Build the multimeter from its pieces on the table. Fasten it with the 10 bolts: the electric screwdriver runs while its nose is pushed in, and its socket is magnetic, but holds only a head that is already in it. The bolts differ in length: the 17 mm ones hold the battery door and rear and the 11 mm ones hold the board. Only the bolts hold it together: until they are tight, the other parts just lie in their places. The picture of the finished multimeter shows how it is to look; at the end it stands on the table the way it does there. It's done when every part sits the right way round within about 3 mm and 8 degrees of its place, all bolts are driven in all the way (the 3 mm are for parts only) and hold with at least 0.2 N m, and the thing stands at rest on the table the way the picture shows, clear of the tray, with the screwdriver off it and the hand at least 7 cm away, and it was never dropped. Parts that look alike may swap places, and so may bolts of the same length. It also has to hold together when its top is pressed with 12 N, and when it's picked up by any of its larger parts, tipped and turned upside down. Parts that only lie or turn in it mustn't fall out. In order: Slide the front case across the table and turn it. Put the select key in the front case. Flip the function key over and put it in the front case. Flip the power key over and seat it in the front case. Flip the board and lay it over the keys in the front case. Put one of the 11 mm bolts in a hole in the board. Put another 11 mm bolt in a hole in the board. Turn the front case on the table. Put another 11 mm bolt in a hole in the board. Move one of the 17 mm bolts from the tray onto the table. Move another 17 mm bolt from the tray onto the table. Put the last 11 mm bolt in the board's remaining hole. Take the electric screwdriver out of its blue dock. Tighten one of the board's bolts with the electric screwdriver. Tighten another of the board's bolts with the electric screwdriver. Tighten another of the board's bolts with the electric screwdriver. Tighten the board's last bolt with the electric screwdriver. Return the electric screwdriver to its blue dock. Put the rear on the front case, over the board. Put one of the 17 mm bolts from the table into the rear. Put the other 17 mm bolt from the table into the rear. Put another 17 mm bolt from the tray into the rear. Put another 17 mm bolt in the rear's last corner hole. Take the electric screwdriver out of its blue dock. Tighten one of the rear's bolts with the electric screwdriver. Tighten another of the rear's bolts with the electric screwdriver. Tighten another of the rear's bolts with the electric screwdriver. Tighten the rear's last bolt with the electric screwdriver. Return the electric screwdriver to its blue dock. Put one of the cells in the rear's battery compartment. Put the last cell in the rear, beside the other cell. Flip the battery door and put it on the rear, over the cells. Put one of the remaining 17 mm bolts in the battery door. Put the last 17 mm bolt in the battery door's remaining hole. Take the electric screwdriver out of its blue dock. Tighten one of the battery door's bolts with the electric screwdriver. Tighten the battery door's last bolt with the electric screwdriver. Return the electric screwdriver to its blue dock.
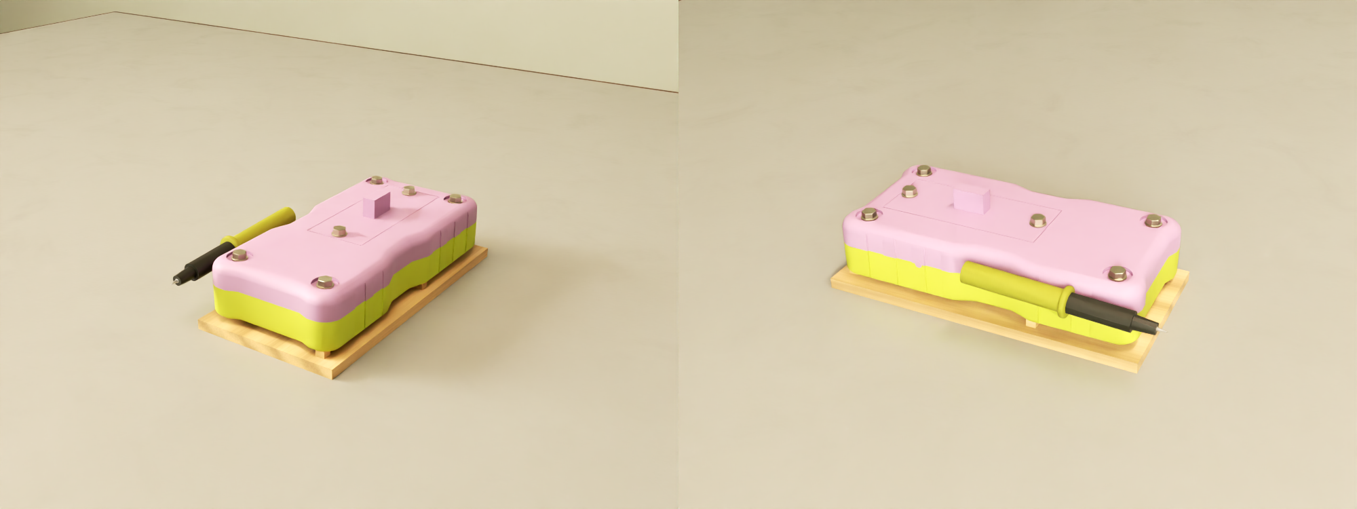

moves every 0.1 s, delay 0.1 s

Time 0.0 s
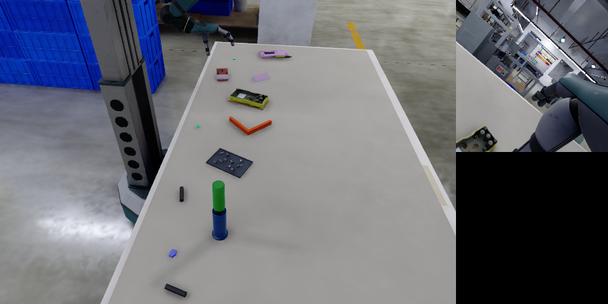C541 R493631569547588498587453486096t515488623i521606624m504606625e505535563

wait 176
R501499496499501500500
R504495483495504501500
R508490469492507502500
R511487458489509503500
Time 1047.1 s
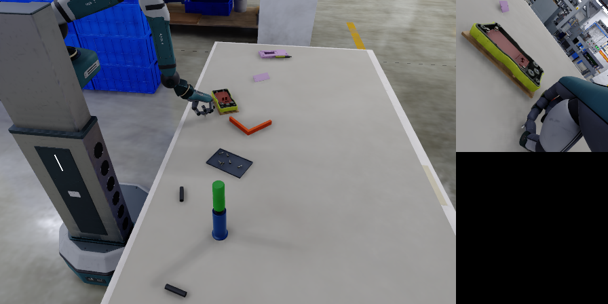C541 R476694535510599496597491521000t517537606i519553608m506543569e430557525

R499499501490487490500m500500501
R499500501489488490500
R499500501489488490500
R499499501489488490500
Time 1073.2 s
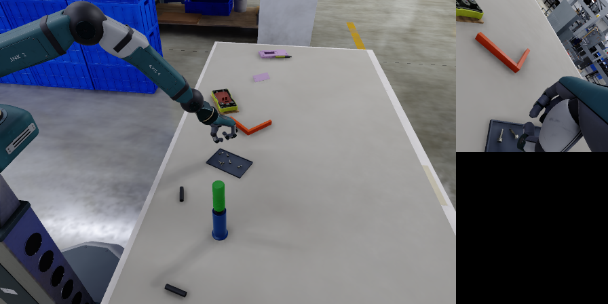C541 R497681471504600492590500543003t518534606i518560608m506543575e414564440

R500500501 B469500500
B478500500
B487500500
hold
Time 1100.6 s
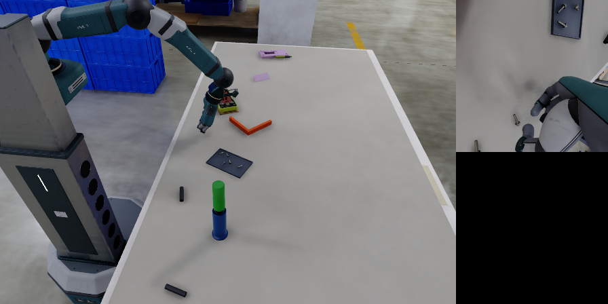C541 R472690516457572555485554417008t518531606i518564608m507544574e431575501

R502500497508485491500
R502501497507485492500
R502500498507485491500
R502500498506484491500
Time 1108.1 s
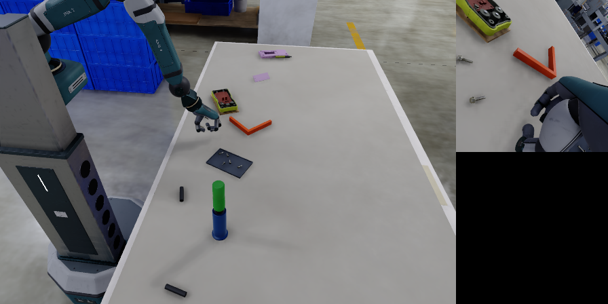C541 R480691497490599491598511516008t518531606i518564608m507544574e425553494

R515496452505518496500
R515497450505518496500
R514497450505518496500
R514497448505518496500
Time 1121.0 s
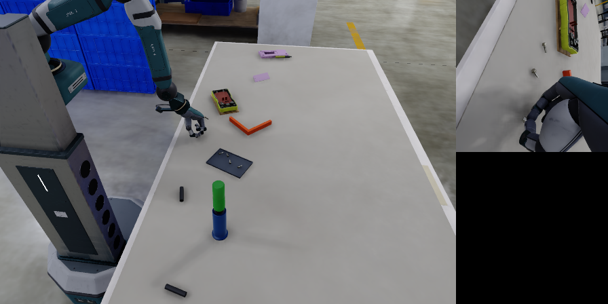C541 R471695497519586453566524571000t518538606i519552608m506544567e426555497

R500503500
R500504500m500500501
R500504500
hold
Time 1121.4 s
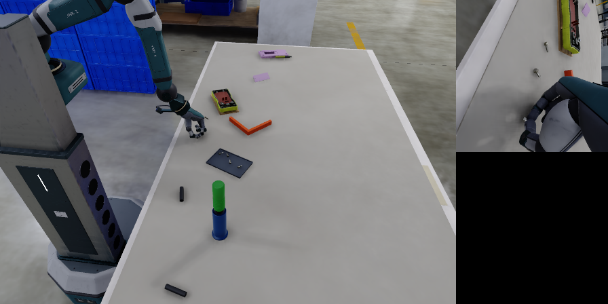C541 R471696497519586453566524571000t518538606i519552608m506544567e426556497

Rm500500501
hold
hold
hold
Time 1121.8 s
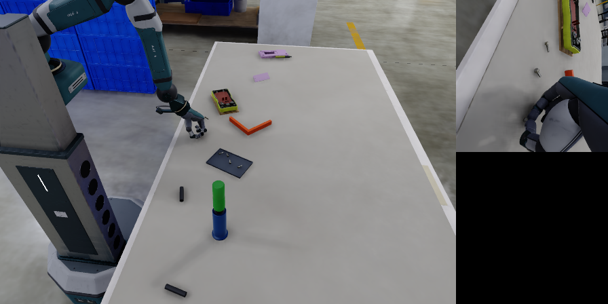C541 R471697497519586453566524571000t517538606i519552608m506543568e426556497

Rt501501500i500499500
Rt500501500i500499500
Rt500498500i500502500
Rt500496500i500503500
Rt500497500
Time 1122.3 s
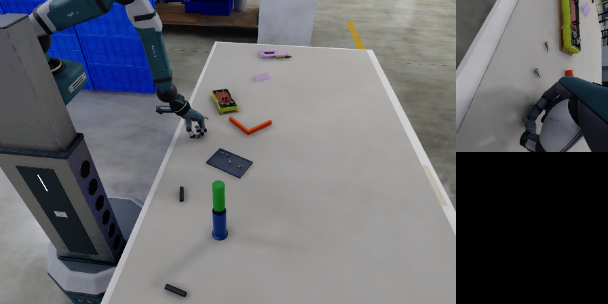C541 R471697497519586453566524571000t517538606i519552608m506543568e426556497

Rt500499500i499504500
Rt500499500i498508500m500500502
Ri499508500
Ri499504500m500500502
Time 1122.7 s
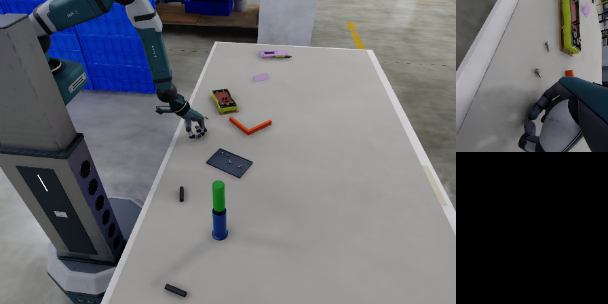C541 R470697497519586453566524571000t517535606i518557608m506543569e426556497

Ri500502500m500500502
Rt500497500i499504500m500500502
Rm500500502
Ri499504501m500500502
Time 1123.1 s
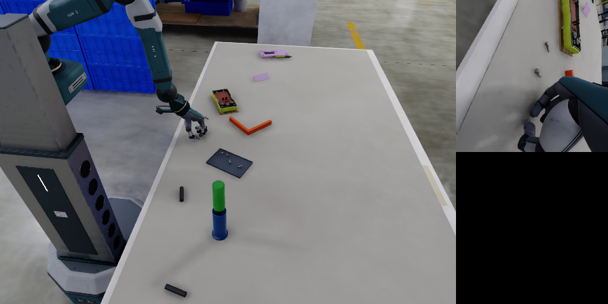C541 R470697497519586453566524571005t517533606i518562607m506543572e426556497

Rm500500502
R500495500
R500483499500501500500
R501477498502504501500i500499500
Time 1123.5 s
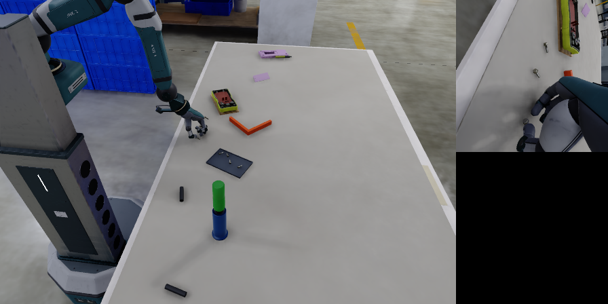C541 R471695497520586453566524571008t517532606i517565608m506543574e426556497

R501483495505509502500i500498500
R502494492507514502500
R503500491508515502500
R503501491508515502500
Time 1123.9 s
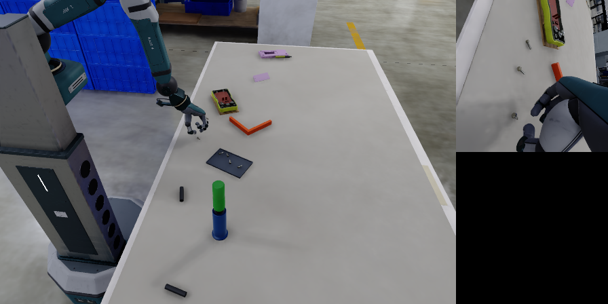C541 R471690496513589457573521565007t517531606i518564608m506543574e423550496

R502500492508515502500
R502500491508516502500
R502501491508516502500
R502501491508515502500
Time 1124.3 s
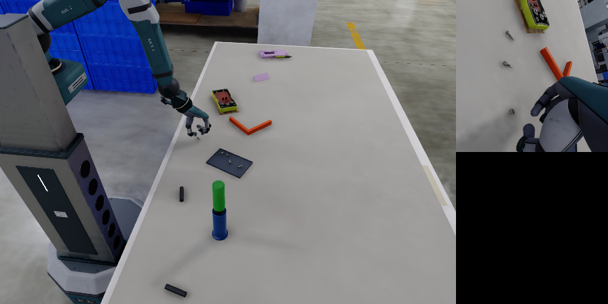C541 R471690492500594467587516547007t517531606i518564608m506543574e423550492

R502501491507515501500
R502501491507515501500
R502502491507516502500
R502501492507515502500
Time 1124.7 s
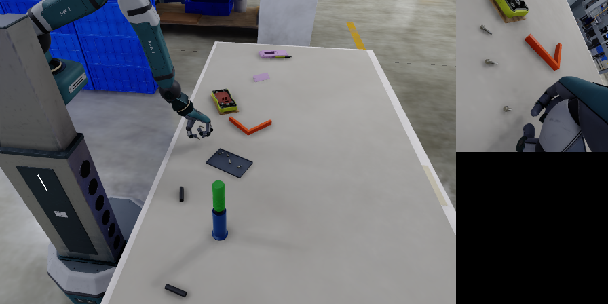C541 R472691489492597478595514528007t517531606i518564608m506543574e424550489

R501501493506513501500
R501501495504509500500
hold
hold
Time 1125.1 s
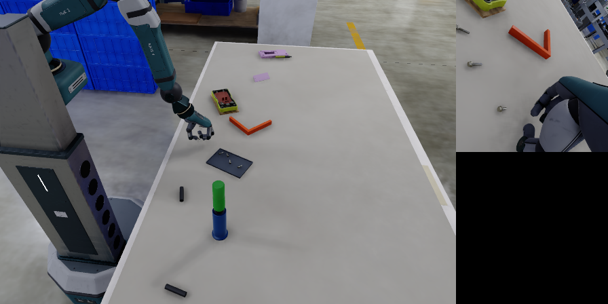C541 R472691487488599488598514514007t517531606i518564608m506543574e424551487

R500499499500500500500
hold
hold
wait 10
R499500501499497498500
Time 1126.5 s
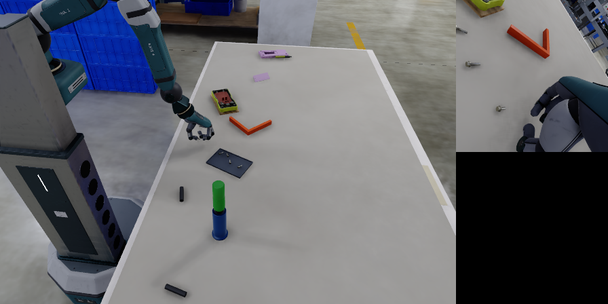C541 R472691487488598488598514513007t517531606i518564608m506543574e424551487

R499500503497494495500
R498501504495490493500
R497501505493488491500i500499500
R498501506492487490500
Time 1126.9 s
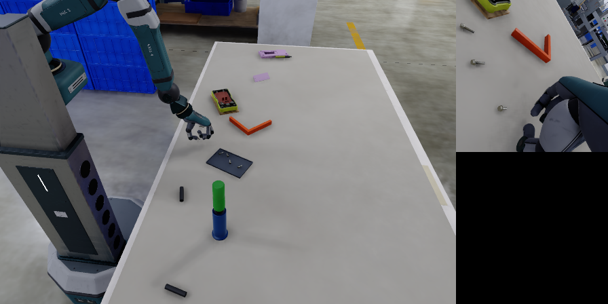C541 R472691488493599484598510519007t517531606i518564608m506543574e424551488

R498501506492487490500
R498501506491487489500
R497501506491487489500
R497501506491488489500
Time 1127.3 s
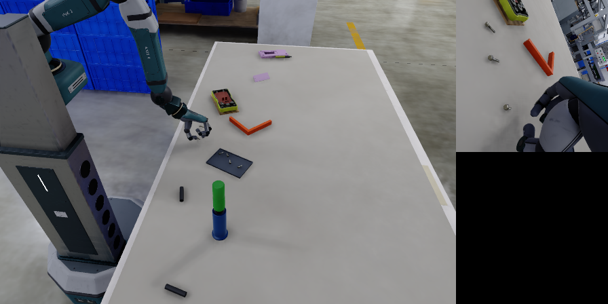C541 R472691489513595472592498538007t517531606i518563608m506543574e425553490

R497501506490488489500
R497502505490488489500
R498502505490489489500
R497503505490490489500
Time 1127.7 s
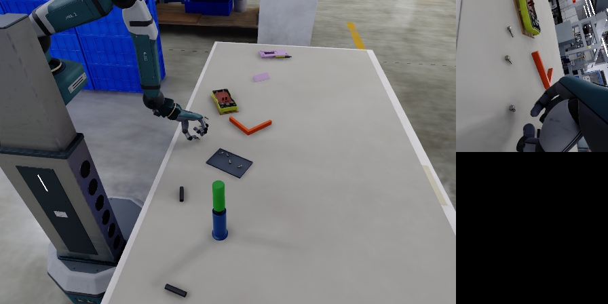C541 R472691491533587463584491554007t517531606i518563608m506543574e427558492

R497503506489490489500
R497503506489490488500
R497503505488491488500
R498503505488491488500
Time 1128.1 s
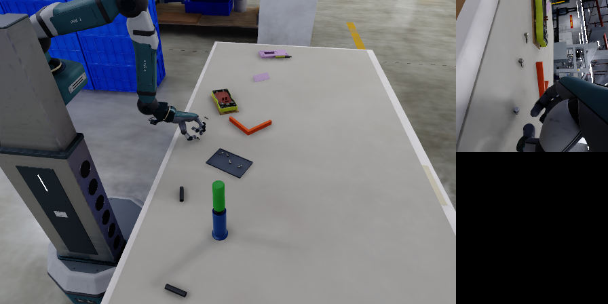C541 R471692493549575457574489566007t517531606i518563608m506543574e430566495

R498502505488492488500
R498502505488492488500
R498503505488493488500
R499506504490494489500
